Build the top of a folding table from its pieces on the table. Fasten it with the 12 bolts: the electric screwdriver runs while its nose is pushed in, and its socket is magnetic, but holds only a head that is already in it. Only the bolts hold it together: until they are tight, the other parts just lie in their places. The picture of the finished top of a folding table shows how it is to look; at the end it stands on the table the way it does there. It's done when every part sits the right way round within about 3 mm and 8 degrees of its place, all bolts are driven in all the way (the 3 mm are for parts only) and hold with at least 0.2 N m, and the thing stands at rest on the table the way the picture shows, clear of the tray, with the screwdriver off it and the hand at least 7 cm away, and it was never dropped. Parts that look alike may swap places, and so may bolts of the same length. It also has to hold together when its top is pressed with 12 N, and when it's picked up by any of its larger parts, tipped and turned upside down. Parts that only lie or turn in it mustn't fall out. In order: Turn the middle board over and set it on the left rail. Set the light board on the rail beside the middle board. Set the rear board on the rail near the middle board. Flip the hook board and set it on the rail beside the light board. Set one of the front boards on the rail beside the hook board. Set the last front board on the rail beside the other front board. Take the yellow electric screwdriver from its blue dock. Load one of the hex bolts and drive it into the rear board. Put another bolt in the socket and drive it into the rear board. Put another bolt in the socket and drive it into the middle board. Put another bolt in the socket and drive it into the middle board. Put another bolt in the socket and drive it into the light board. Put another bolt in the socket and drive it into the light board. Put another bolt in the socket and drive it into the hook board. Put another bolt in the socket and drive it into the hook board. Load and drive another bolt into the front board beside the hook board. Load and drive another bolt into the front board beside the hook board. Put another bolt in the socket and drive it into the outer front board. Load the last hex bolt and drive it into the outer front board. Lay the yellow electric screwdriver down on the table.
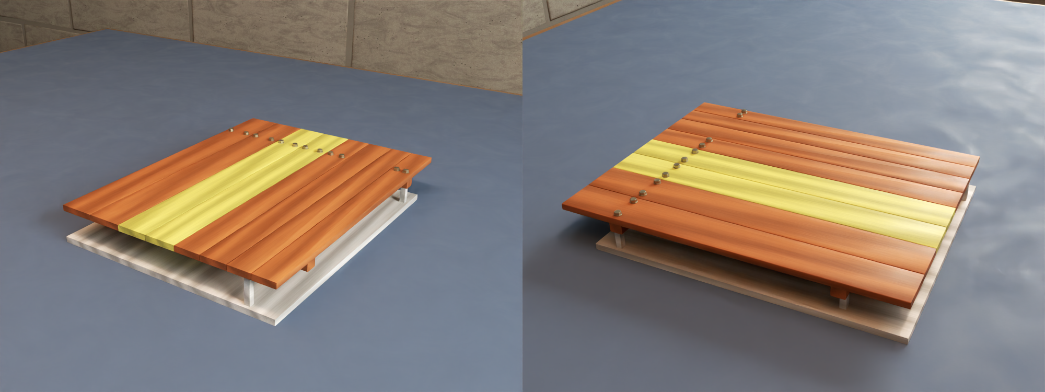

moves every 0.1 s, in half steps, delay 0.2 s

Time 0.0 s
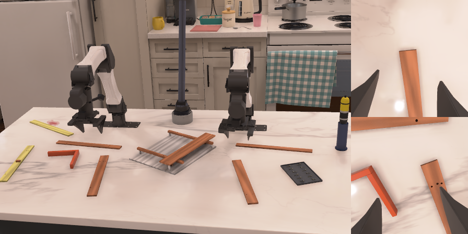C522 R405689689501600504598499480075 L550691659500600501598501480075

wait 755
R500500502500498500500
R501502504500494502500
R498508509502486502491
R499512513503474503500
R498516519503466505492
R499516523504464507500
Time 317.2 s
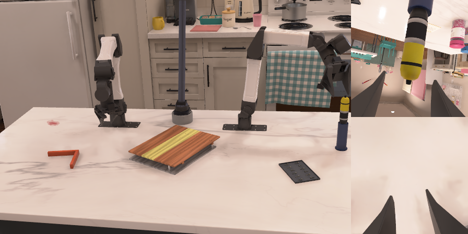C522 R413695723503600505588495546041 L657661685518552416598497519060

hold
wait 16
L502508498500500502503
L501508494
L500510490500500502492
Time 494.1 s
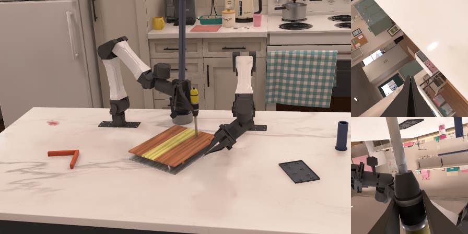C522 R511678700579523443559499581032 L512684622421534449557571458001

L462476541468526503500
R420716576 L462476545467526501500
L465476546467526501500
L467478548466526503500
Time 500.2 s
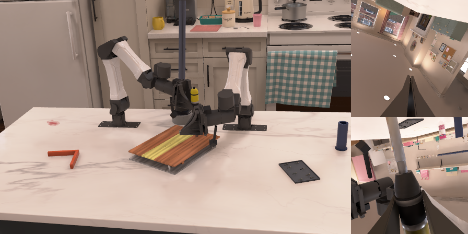C522 R511676700579521442559498581032 L493674649401506486515523404001

R530484477514498517500
R531486473516500519500
R535484474514500519500
R537480470514500517500
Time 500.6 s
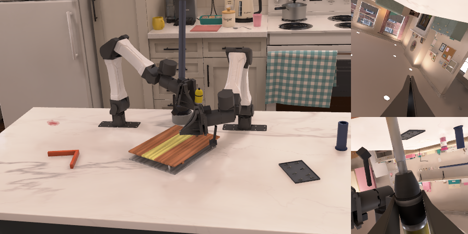C522 R514676698576534445559498581032 L493674649401506486515523404001

R538476467512500516500
R538472469509500512500
R535462470503500503500
R529448473494500491500
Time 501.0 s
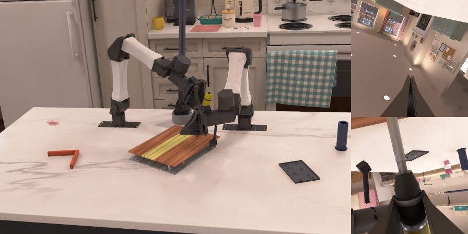C522 R520678694569554451559498581032 L493674649401506486515523404001

R526438478488500484500
R525436482486500483500
R523440483486500483500
hold
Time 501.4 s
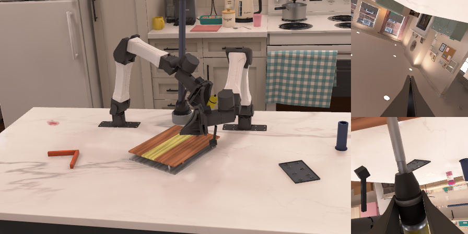C522 R522678692565561454559497581032 L493674649401506486515523404001

hold
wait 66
R515444485
R512432481488500484500
R504414469488500480500
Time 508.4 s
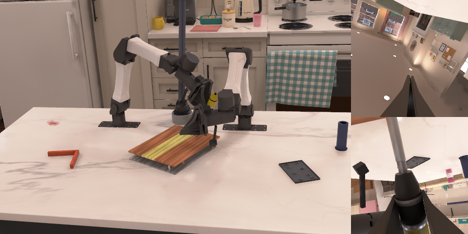C522 R523676691565560454559498581032 L493674650401506486515523404001

R492396453486500474500
R474384434485500468500
R459380423482500465500
R451378423480498465500
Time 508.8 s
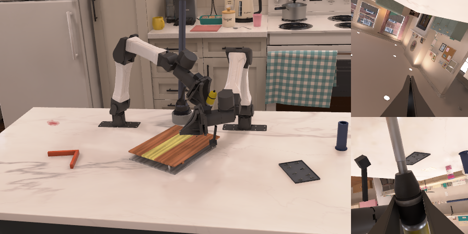C522 R521671688567558454559495581032 L493674650401506486515523404001

R448378429477496468500
R449376435473494471500
R450372439469492472500
R451370433466490473500
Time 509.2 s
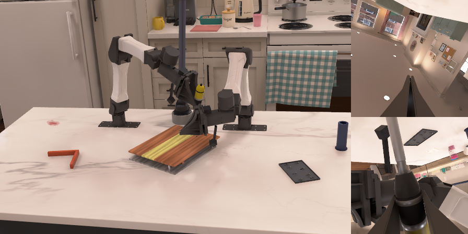C522 R511662677574549453558488580032 L493674650401506486515523404001

R454366428464488473500
R461372422462486473500
R469388421460484476500
R472422428463484481500
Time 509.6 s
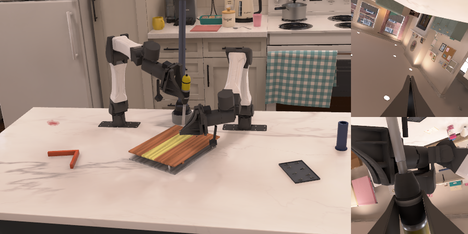C522 R499647663581535453553489584032 L493674650401506486515523404001

R477450441468486484500
R486464462
R494464481478494492500
R498458492
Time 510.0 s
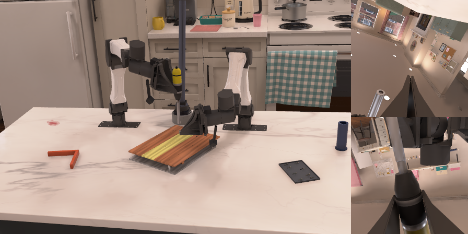C522 R493639650588520457545495589032 L493674650401506486515523404001

hold
hold
hold
hold
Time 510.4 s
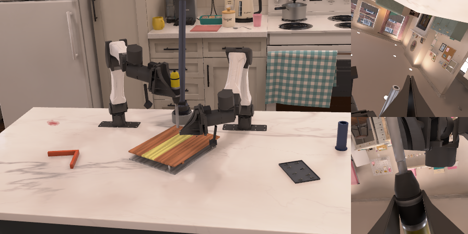C522 R492641648589519458543496590032 L493674650401506486515523404001

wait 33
L495496505507502503500
L491496508521502504500
L492496510529502504500
L492496510529502504500
L494492509521502504500
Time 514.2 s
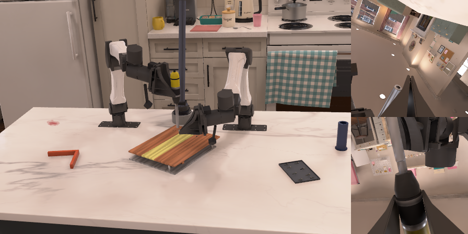C522 R492641648589519458543496590032 L492673651401505487514532406001

L496486509
R502454500 L499484506
R502454500482498494500 L501482504
R502456502 L501484504
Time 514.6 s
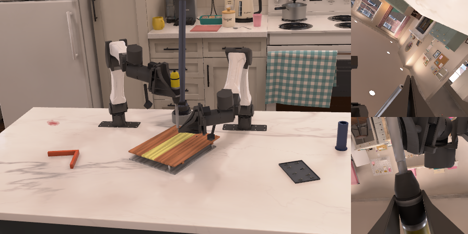C522 R492641648589519458543496590032 L492672652401505488513543411001

R498458500 L501484504
R498460502485498495500 L497484503495500503500
R500462502 L490480502
R501462504487498497500 L500480498
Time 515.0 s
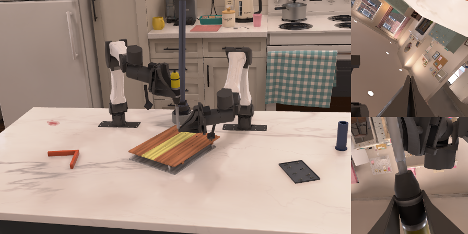C522 R492641648589518458543497590032 L492672652401506488513545412001

R499462504 L509480502
R495462503489500496500 L503480505492502502500
R499464504 L493478508
R498468502 L493480508493502504500
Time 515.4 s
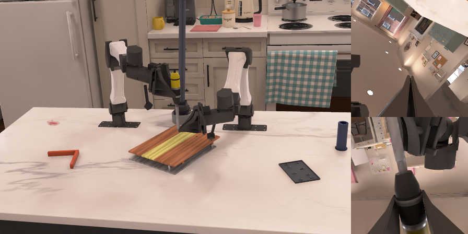C522 R493641648589518459543497590032 L492672652401506488514545412001

R496472499491500498500 L499482506
L499482504480502502500
R500472500 L495482503465500499500
L498482498454500497500
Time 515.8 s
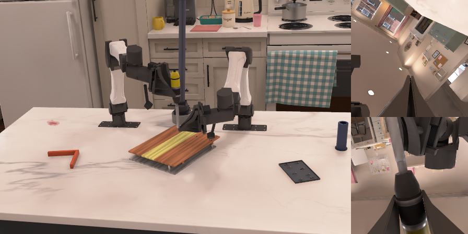C522 R493641648589518459542497591032 L492671653401505488513543411001

L500482498453500498500
R495474497491498498500 L500482500459504499500
R498474498491494498500 L500484500465508499500
R500474498491492496500 L497484497471510498500
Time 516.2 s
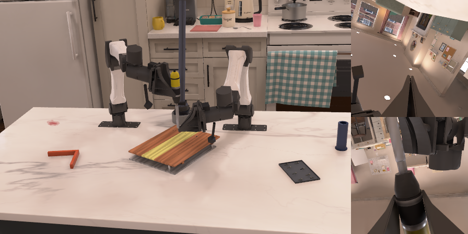C522 R493641648589518459542497591032 L492672653401506486515523404001

R500474498491490496500 L493484497473514500500
R500474500491486498500 L498484492480516500500
R500476502491482498500 L498486492486518501500
R502480502491478496500 L502488491492520500500
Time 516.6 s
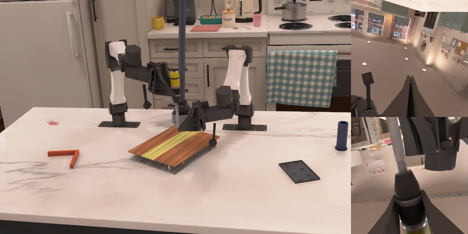C522 R492641649591518463538496592032 L492672652401506490510506401001

R502482502491478496500 L503490493494520499500
R500480502493478497500 L503492495494522499500
R501480504493478497500 L502492500494524499500
R500480502493478497500 L502494500494524499500
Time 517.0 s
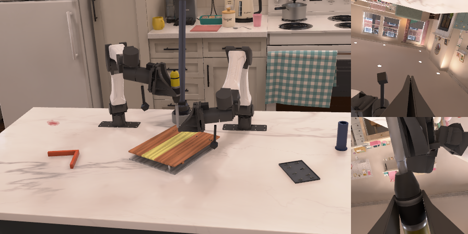C522 R492640649595517474527497596032 L492672651400507502498503400001

R498478500493478495500 L500496500496522501500
R498478498493488495500 L500492500497512503500
R498474500489502496500 L498486498497496503500
R500466502485506495500 L500490498498490502500
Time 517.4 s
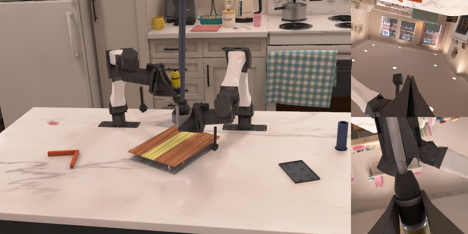C522 R492641649598518489512494599032 L492673652402509518482501402001

R497466503487504495500 L507496496500490500500
R499458504485500495500 L504500499500496500500
R500442508481498496500 L502504502502498500500
R500440508480498494500 L502504502
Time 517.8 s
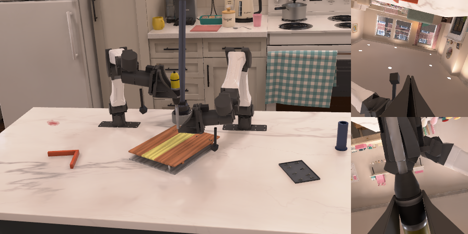C522 R493640649598516486515496599032 L492674651401509513487503401001

hold
R500440508480498494500
hold
hold
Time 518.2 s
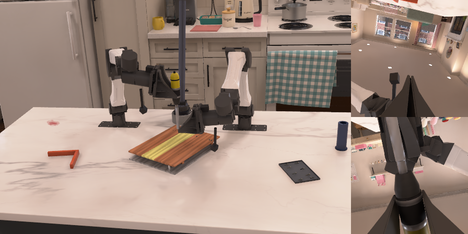C522 R492641649598516486515496599032 L492674651401509513487503401001

hold
R502438508
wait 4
R502446508482498494500 L502504500
R503456505485496495500 L500502500500500500514
R503460505485496495500 L504500499500500500512
hold
hold
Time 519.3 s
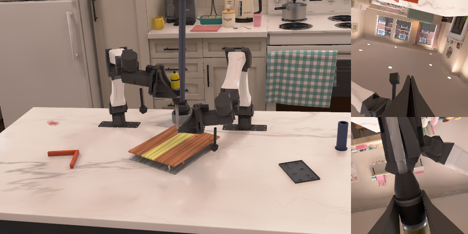C522 R493641649598517486515496599032 L492674652401509514487503401001

L500500498
hold
hold
hold
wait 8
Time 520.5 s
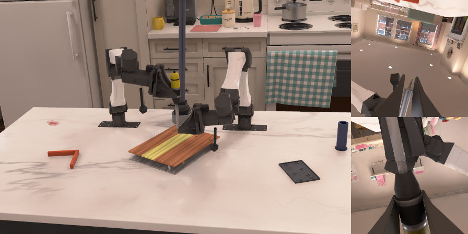C522 R493640649598517486515496599032 L492674652401509514487503401013

hold
hold
hold
hold
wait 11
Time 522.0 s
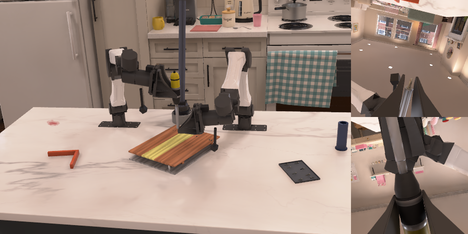C522 R493641649598517486515496599032 L492674652401509514487503401013

hold
hold
hold
hold
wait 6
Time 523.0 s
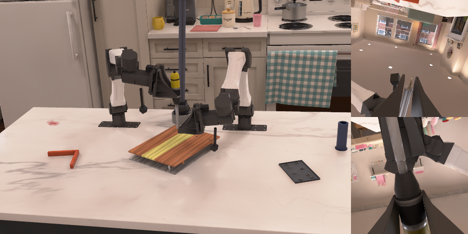C522 R493641649598517486515496599032 L492674652401509514487503401013

hold
hold
hold
hold
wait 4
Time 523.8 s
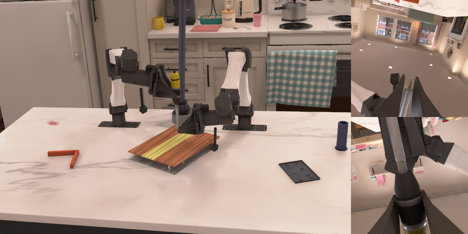C522 R493641649598517486515496599032 L492674652401509514487503401013

hold
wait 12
R501460506 L506502499
R501458504 L512504498
R506456507 L522508495
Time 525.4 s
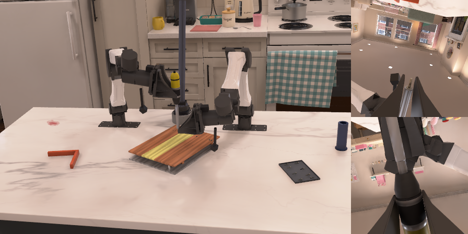C522 R493641649598517486515496599032 L492674652401509514487503401013

R506454509 L529510494502500498500
R499456506 L534510487507496494500
R499456506 L532512477514490491503
R504454509 L530516469522484487500
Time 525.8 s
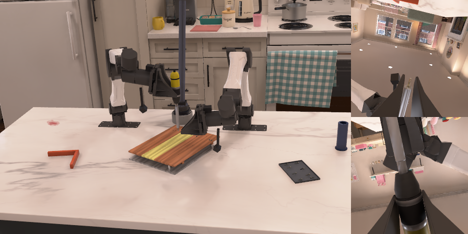C522 R493640649598517486515496599032 L496675651401509513487503401013

R504452507 L529520463527480484497
R503452505 L529520463529476484500
R505454505 L531522465530476486495
R512460508487498497500 L533520464530474486500
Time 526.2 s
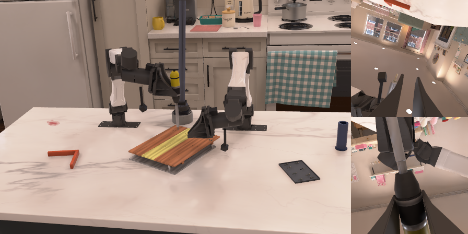C522 R493639649598517486515496599032 L502678646401516506497517401016

R521468512489502498500 L533520464530474486500
R528470517490502500500 L534518466530474487500
R531472520490502500500 L536520468530474487500
R531466522490504500500 L538518467530474487500
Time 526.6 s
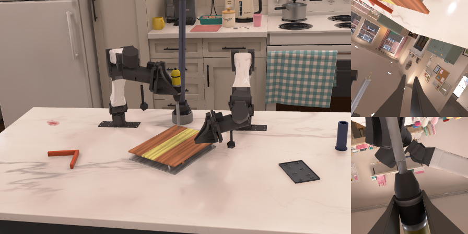C522 R494638650597518485516496599032 L508682639404526493516535408011

R529462522489504498500 L538516469530474487500
R527460523489504498500 L538516469530472489500
R525462523487504499500 L539518471530472489500
R526464525487504499500 L539520473530472489500
